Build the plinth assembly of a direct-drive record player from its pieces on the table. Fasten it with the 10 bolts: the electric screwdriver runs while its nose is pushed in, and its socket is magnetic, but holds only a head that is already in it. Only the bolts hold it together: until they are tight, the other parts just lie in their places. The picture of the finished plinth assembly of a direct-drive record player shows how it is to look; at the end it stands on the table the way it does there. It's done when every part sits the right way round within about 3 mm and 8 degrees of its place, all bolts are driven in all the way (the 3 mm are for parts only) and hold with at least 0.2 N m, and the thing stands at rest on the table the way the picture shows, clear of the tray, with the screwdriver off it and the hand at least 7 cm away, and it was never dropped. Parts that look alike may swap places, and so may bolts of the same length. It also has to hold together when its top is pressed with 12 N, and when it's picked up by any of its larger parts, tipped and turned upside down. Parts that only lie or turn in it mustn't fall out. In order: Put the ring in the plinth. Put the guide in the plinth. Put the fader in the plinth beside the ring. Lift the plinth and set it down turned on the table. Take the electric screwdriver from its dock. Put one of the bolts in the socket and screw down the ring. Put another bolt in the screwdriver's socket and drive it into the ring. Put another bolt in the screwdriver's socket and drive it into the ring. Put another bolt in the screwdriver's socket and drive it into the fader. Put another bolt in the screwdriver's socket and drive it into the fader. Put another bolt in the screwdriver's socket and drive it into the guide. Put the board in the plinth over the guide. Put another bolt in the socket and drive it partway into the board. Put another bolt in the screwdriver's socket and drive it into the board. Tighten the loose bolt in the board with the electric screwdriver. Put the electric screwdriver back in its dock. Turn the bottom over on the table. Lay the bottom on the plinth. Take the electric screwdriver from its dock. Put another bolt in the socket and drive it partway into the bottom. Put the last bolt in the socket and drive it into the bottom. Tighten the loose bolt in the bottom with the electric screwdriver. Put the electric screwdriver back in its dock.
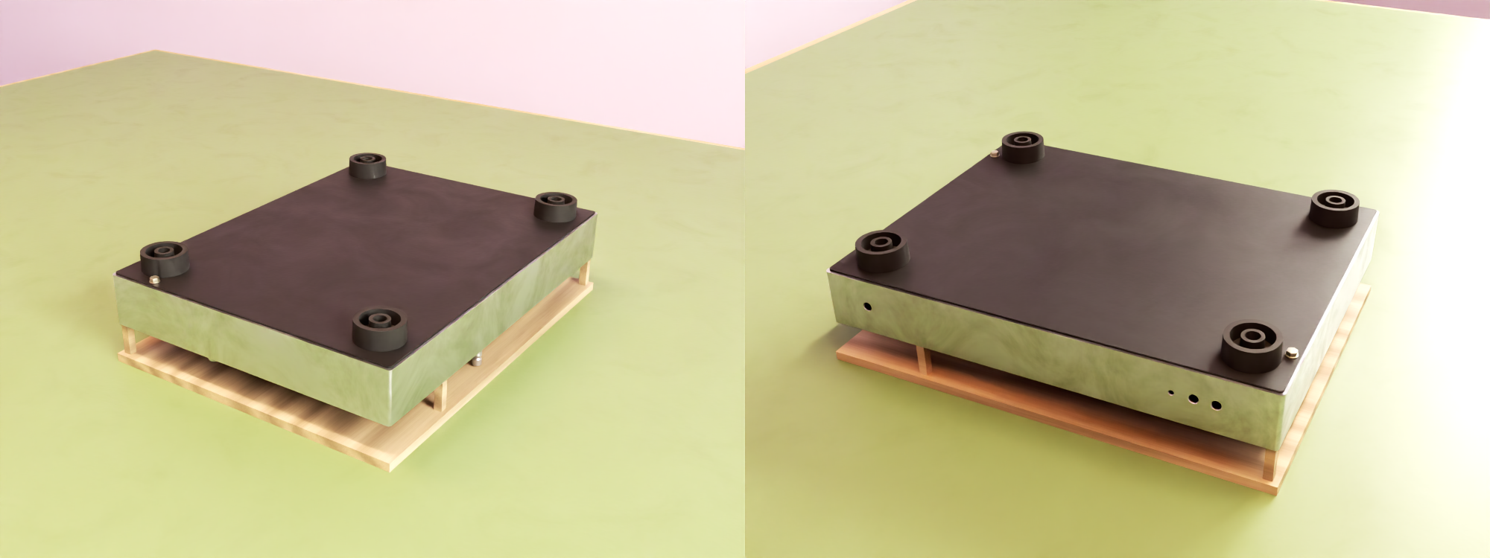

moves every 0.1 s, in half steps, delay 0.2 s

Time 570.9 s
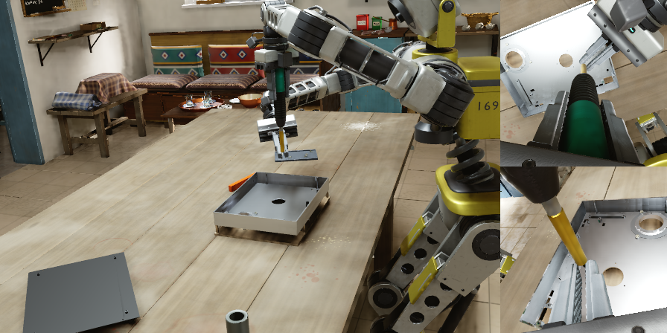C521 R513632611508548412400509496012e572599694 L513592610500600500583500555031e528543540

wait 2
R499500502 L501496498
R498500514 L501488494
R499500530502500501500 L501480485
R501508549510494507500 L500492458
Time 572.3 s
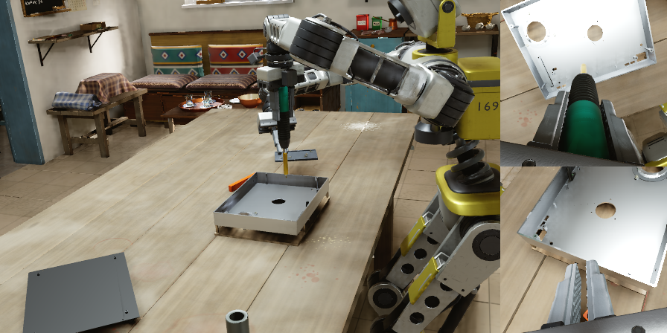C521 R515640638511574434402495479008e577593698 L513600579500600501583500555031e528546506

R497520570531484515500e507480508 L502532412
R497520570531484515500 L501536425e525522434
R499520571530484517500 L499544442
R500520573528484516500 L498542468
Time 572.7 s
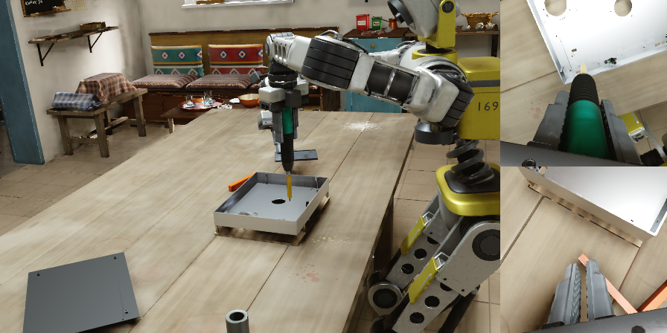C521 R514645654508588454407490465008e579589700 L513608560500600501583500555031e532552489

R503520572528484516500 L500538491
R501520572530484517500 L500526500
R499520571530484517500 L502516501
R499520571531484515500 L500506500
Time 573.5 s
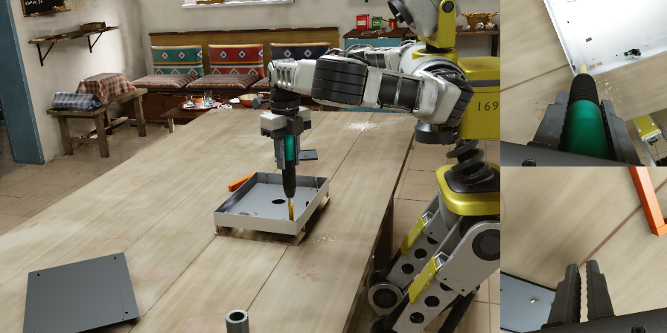C521 R514654685491600496421491439008e589587705 L513619554500600500583500555031e532556485

R494516573528486516500
R494516568526486515500
R496516558524486514500
R499516535516492508500
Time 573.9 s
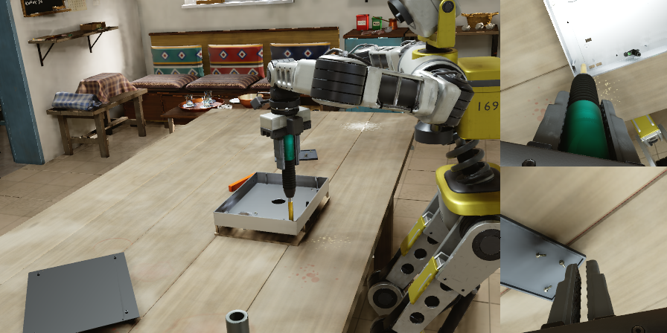C521 R513657701479596516429496429008e594587706 L513619554500600500583500555031e532556485

R501518512
R499512502
hold
hold
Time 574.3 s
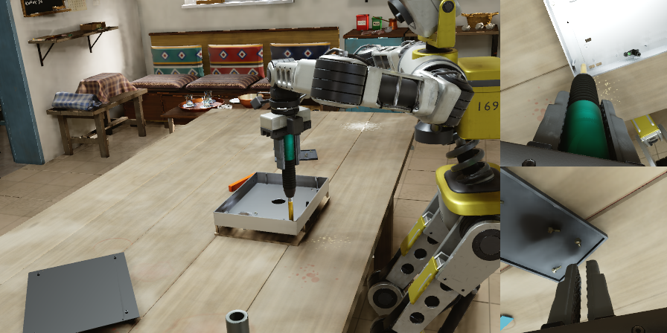C521 R513661707474593524433500426008e595588706 L513619554500600500583500555031e532556485

hold
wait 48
R501504498
R503512499 L501500498
R504516497
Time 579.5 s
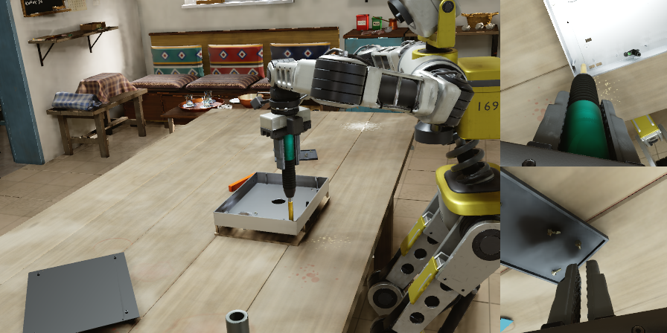C521 R513661707474593524433500426008e595588706 L513619554500600500583500555031e532556485

R504514497 L502500501
R503512499
R503512499 L500500500
R502510501
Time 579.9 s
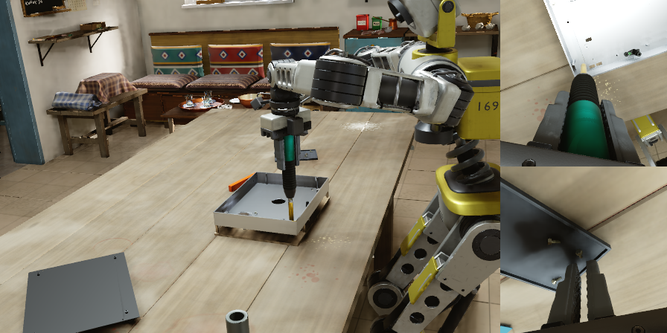C521 R513664707474593524433500426008e595589706 L513620554500600500583500555031e532557485

R502508501
R500506500
R501506498500500500492 L501500498
R501504498
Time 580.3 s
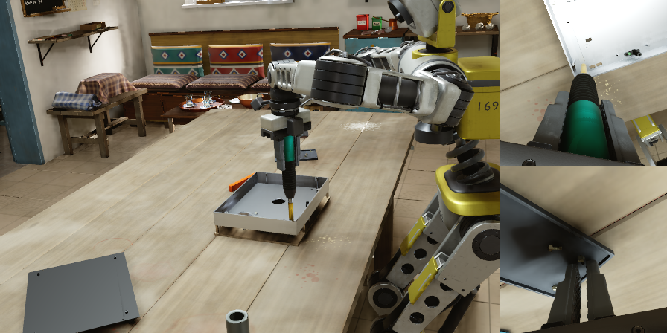C521 R514666707474593524433500426008e595589706 L513620554500600500583500555031e532557485

L503500499
L503498504
hold
L499498502
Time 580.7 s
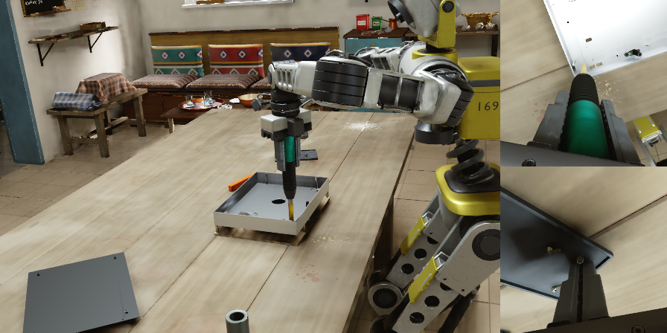C521 R513666707473593524433500426002e594590706 L513620554500600500583500555031e532557485

L500500500
hold
L500500500
L498500499
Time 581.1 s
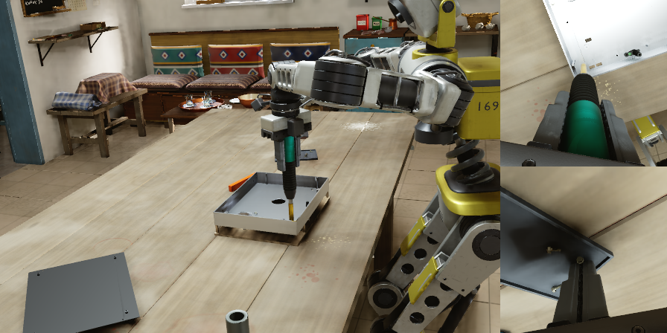C521 R513666707473593524433500426002e594590706 L513620554500600500583500555031e532557485

R502504501500500500500
L500498500
hold
hold
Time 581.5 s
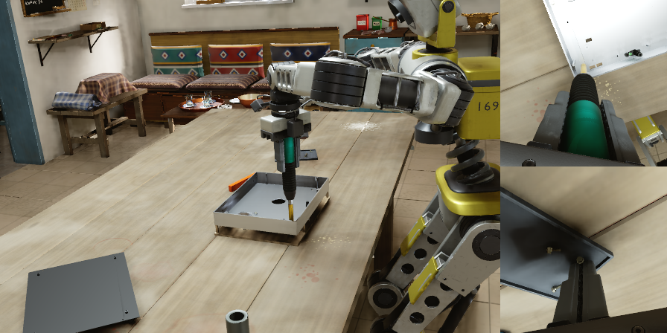C521 R513666707473593524433500426002e594590706 L513621554500600500583500555031e532557485

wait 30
L500500500
hold
L497500501
L496500503
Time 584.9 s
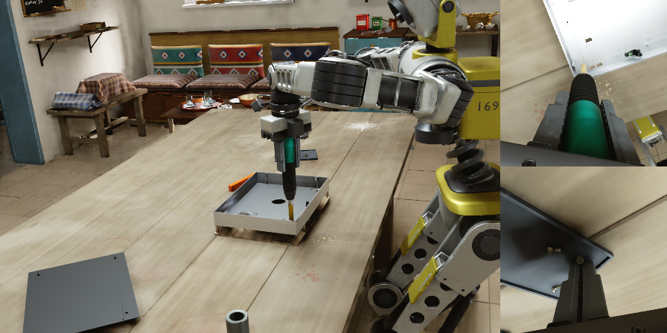C521 R513666707473593524433500426002e595590706 L513621554500600500583500555031e532557485

L498500499
hold
L504500497499500502500
hold
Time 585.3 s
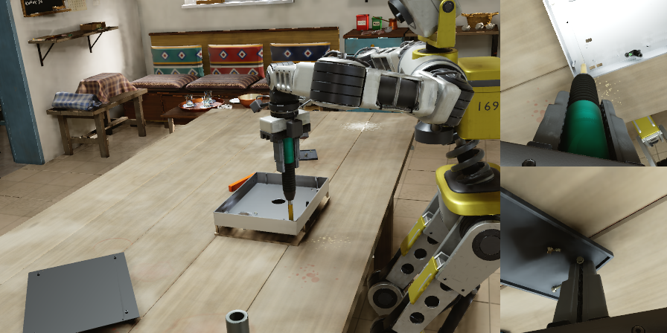C521 R513666707473593524433500426002e594590706 L513621554501600500583499555031e532557485

L504500502
L500500504
L498500504
L496500500
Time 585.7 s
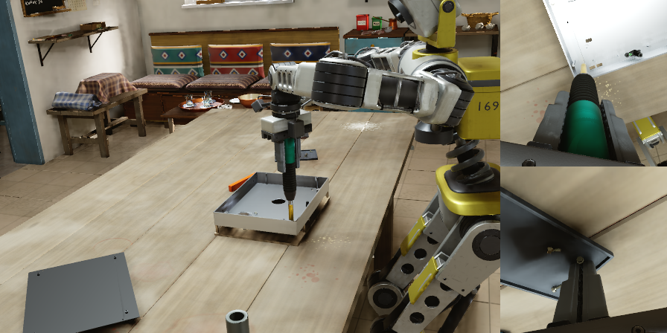C521 R513666707473593524433500426002e594590706 L513621554499600500583501555031e532557485

L498500499
hold
L500498500
hold
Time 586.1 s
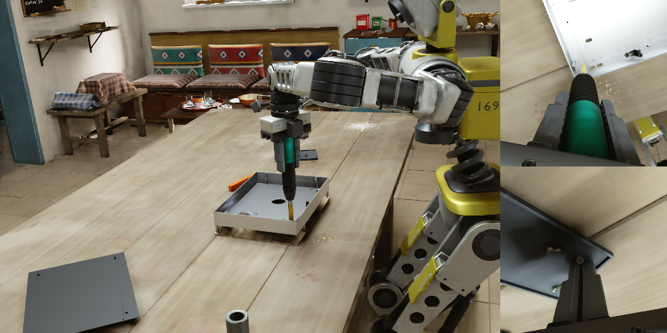C521 R513666707473593524433500426002e594590706 L513621554500600500583500555031e532557486

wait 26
R500498500 L500500500
R503482499 L500504500
R502466487495502497500 L500506500
R503466461484508492500 L501508498
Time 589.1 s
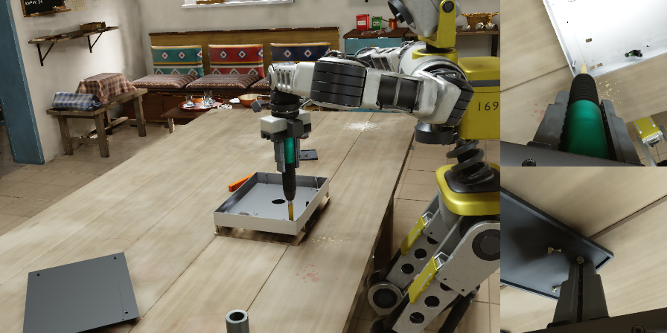C521 R514666706473593524433500426002e595589706 L513621554500600500583500555031e532557485

R500472436477512489500e479488497 L501510498
R502478423474514485500
R501478420472516484500
R500478418470516483500 L500508500
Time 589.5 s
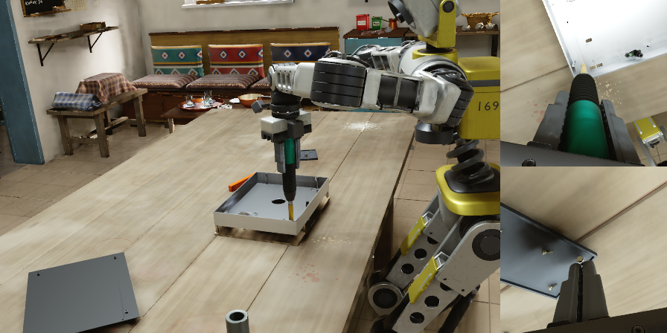C521 R514660699479596516429496429002e593587706 L513622554500600500583500555031e532558485

R499478420469516485500
R501478420469516485500
R502478421469514485500 L501508498
R502476421472514484500
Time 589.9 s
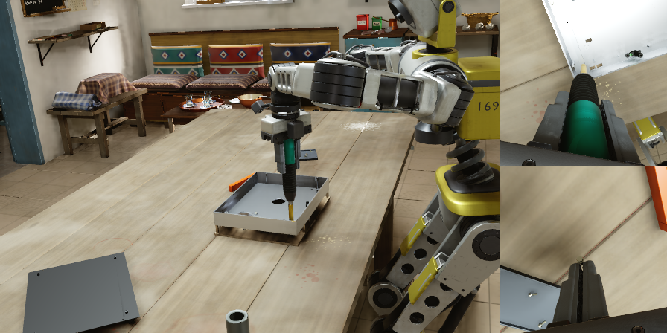C521 R514655681491599496421490440002e587587704 L513622554500600500583500555031e532558486

R501476420472516484500 L499508497
R499476420469516485500
R500476422469516485500 L500508500
R500474422471516486500 L500510500
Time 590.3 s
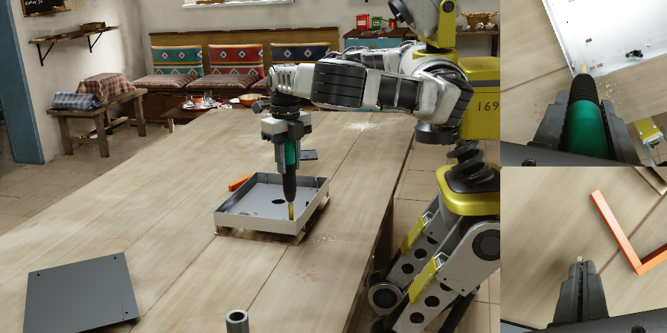C521 R515650664500597475413488452002e582588702 L513622554500600500583500555031e532558485

R501474420471514486500
R499474420470514483500e479506488
R496474420470516483500
R496472420471516486500
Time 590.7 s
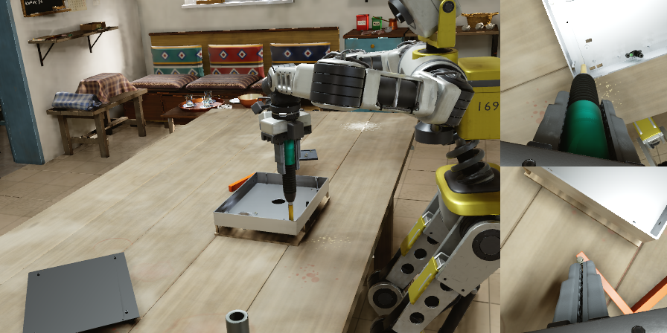C521 R515643644507587451406489467002e576591699 L513622554500600500583500555031e532558486

R499472420471516486500
R500472422469516485500 L500508500
R499474424471516486500
R496474429473514487500 L500510500
